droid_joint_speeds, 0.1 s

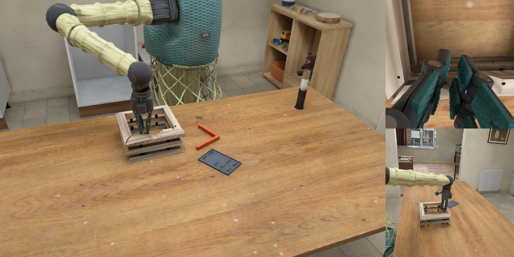R joints 114 73 54 103 -83 -78 -128, 662 -526 128, -6 3 -100, 44 90 0, 12. Torso joints 630. Base. Camera 1705 -862 816, -74 39 -54, 46 89 1

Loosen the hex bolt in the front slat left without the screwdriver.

[0.06, -0.04, -0.08, 0.00, 0.05, 0.10, 1.39, 0.90, 0.005, 0.000, 0.000, 0.00]
